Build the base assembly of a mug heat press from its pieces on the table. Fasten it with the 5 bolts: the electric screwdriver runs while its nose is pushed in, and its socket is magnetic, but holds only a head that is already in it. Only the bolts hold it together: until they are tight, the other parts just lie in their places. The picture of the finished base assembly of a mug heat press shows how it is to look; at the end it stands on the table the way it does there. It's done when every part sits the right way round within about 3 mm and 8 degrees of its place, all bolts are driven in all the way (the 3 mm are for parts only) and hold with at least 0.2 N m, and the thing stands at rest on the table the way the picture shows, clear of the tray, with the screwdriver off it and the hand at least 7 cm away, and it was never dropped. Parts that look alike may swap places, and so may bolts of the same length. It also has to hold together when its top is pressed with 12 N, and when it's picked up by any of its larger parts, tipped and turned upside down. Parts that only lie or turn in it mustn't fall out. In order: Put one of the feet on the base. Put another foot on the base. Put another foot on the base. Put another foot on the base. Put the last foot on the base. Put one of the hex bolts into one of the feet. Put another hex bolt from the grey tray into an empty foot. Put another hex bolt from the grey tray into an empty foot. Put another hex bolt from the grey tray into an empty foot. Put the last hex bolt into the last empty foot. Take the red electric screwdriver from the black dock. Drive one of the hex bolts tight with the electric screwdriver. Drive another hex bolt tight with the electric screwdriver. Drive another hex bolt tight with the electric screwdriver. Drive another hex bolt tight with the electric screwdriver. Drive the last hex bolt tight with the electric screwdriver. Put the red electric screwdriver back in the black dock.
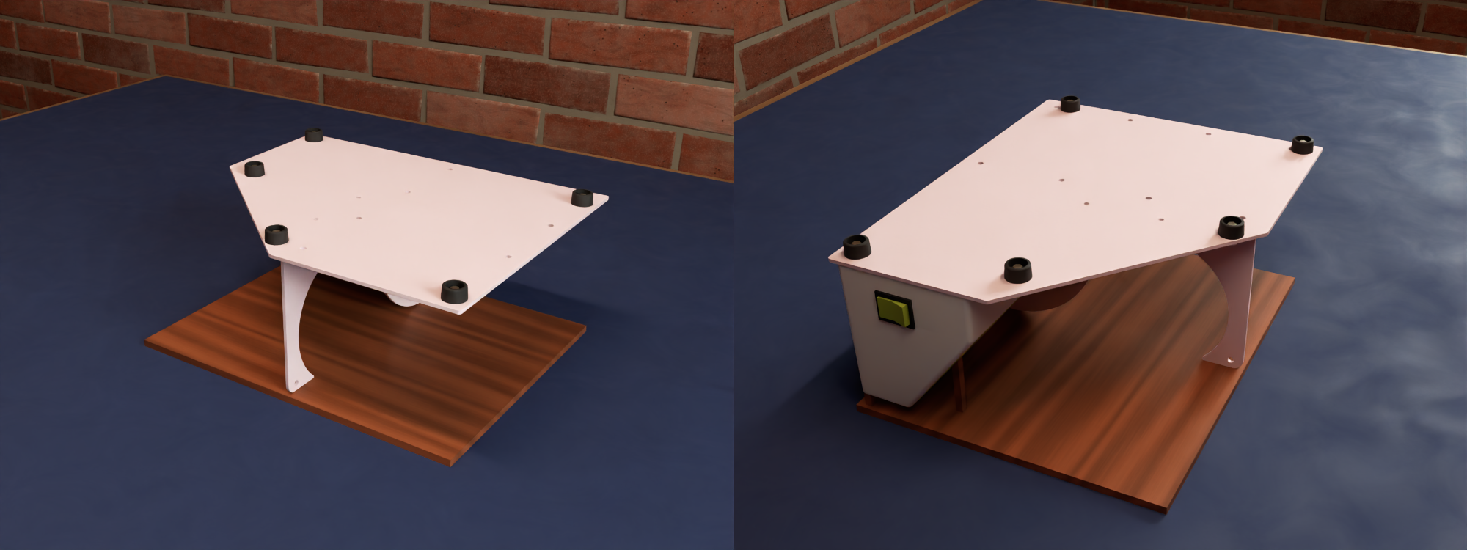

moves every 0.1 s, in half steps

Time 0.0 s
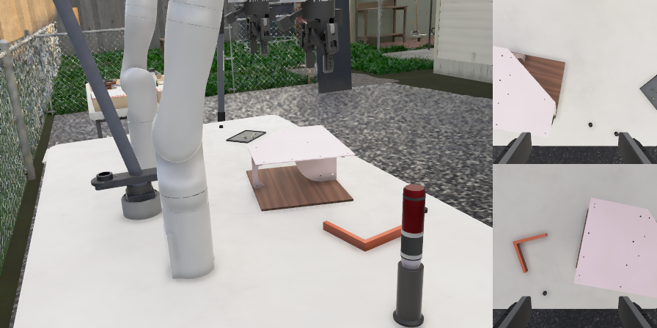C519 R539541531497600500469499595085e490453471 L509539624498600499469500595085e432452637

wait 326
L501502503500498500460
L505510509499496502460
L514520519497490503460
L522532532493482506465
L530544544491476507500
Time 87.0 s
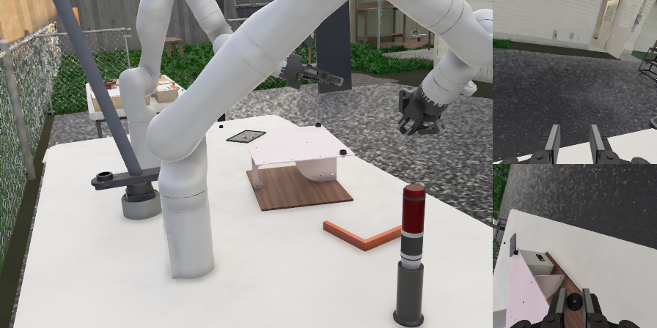C519 R593577536485567572549569446016e542484456 L561557589595531493499479402032e452459605

R492454527511516532500 L511472478487504478500
R491454529511514532500 L511476478485506479500
R493456529513514533500 L511474478484506481500
R492454531513512533500 L510476476484508481500
R492454531510510534500 L511474478485508479500
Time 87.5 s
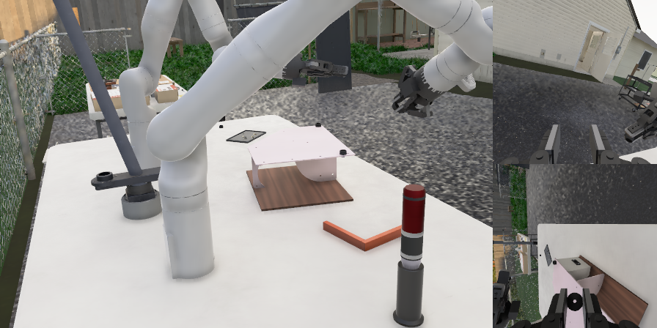C519 R591565543477554581518584449016e544487456 L564550583598512485490467406032e461463603

R491452533510510534500 L511478478484508481500
R489452532512508535500 L513476479484508481500
R488454530512506535500 L511474478483510483500
R487456532512504535500 L508474480483510483500
R487454533512502535500 L510474480483510483500
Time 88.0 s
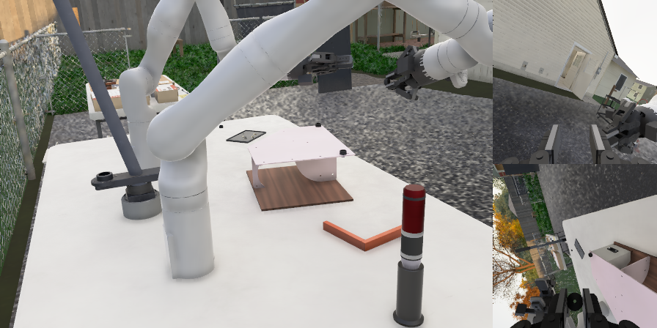C519 R588553551468538587490589457016e548491457 L566543578597495478478457413032e471469602

R487454533510498534500 L510478480482512484500
R489456534510496534500 L511476483482512484500
R488460536510494534500 L509478482484510485500
R488468530509494532500 L507480483486510486500
R490474524507496524500 L504484489489508489500
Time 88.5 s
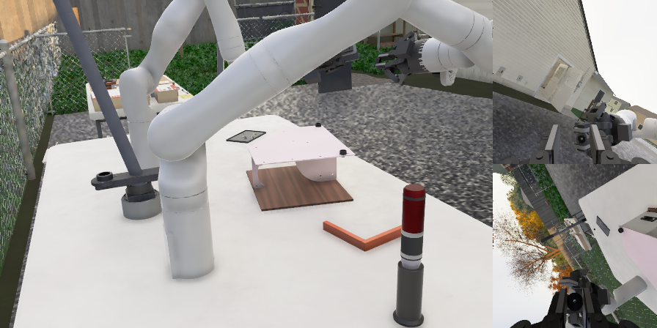C519 R585542561455517588462585464016e554499461 L568537573593477470462448423032e480476602

R493480517504496517500 L503492493494504493500
R496490509503498510500 L502494494495502496500
hold
R499500502
hold
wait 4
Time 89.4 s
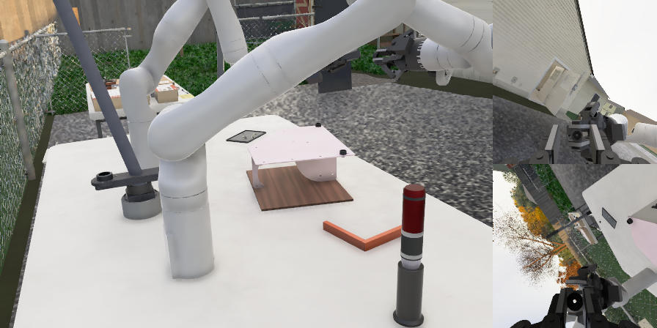C519 R584540563453513587457583465016e555501463 L569536572592474469460447425032e482478602

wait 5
L501500498
L505502493
L511504487
L517506483
L523506481
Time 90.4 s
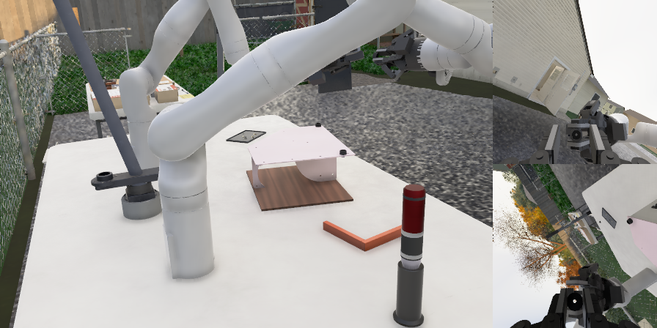C519 R584540563453513587457583465016e555501463 L571536570592474469460447425032e483479601

L527506476e506512481
L526508478
L520506482
L515502489
L510502491
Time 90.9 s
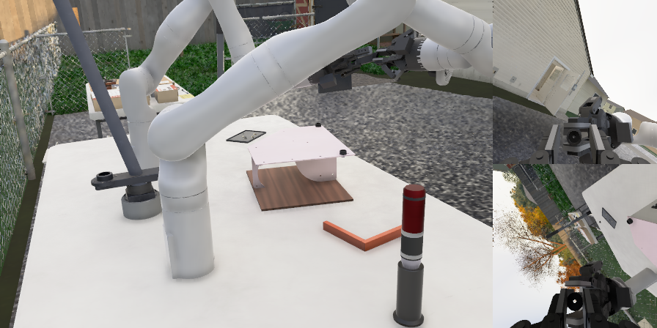C519 R584540563453513587457583465016e555501463 L577538564592474469460447426032e484482598

hold
hold
L500500500500500500468
hold
hold
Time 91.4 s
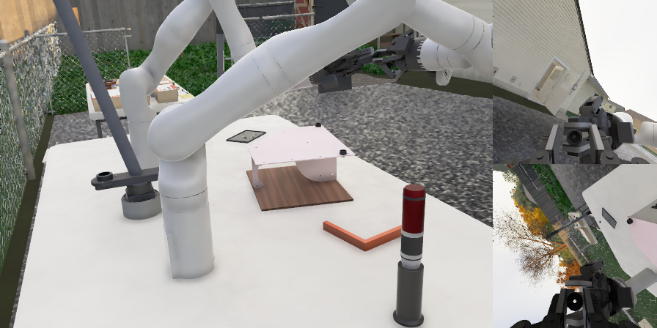C519 R584540563453513587457583465016e555501463 L578538564592474469460447425024e484482597

hold
hold
hold
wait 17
R500500500500500500516
hold
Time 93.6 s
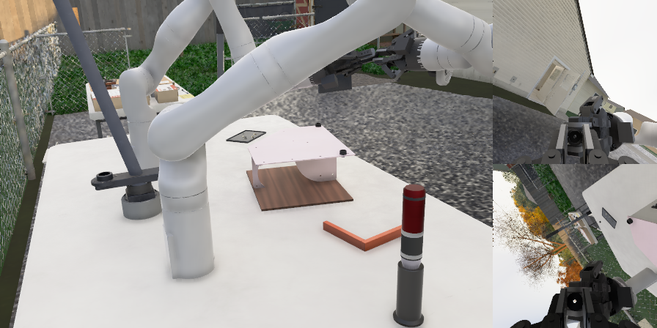C519 R584540563453513587457583465020e555501463 L578538564592474469460447425015e484482597

hold
hold
hold
R503500499 L499498502
R506502496 L497498503
R509504493 L493502508503500503500
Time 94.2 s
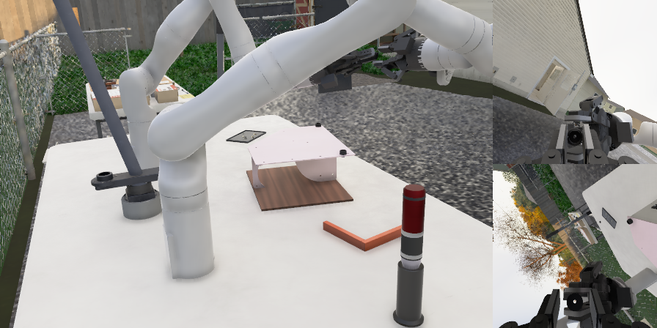C519 R584540562453513587457583465032e556502463 L577538564592474469460447425015e484482598

R514504491 L486506514506498507500
R518502488 L481510520513498511500
R519504486 L477514521517498517500
R518504488 L468522526521496523500
R514504491 L461530532524494527500
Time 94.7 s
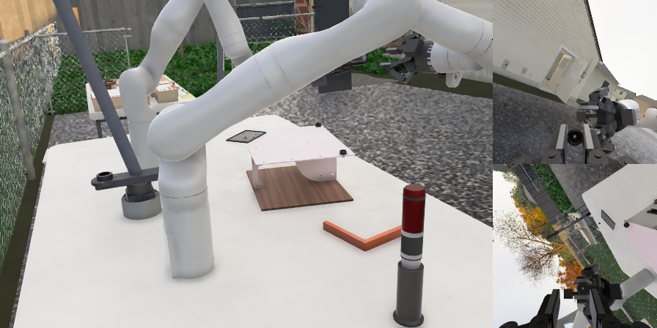C519 R589541559453513587457583464032e558506462 L572541569595489469468452418015e475473601

R509502495 L458534535525496529500
R503500497 L458536535527498530500
L456536536527498530500
L451538537526498532500
L447540537524500531500
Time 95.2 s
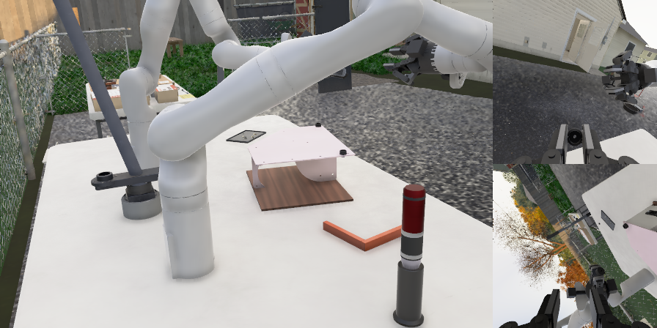C519 R590541558453513587457583465032e558507462 L560552579594521473481466408015e456460609

L445540536524502531500
L444544538524502531500
L442544537523502533500
L438544536522504532500
L435542534522504532500
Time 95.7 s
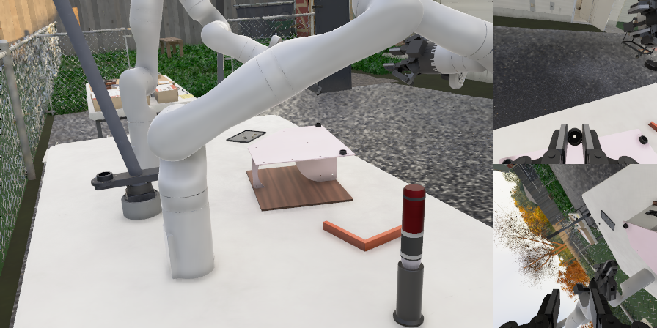C519 R590541558453513587457583465032e558507462 L544564589583551479486482403015e439453617

L433546538521506534500
L432546535519508533500
L436544537518506531500
L439542530516506530500
L444542527515508527500
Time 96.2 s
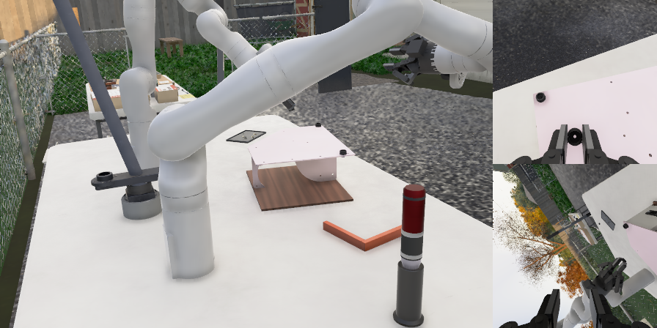C519 R590541558453513587457583465032e558507462 L526575599564576486483495402015e430451623

L449546525511508526500
L462548519509506521500
L479544509506504513500
L492534503503502508500
L499524502
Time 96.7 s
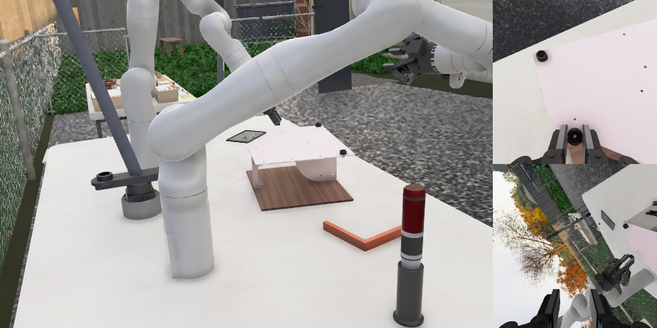C519 R590541558453513587457583465032e558507462 L517586604550586489479500402015e436452626

L503512499
L503506499
hold
hold
hold
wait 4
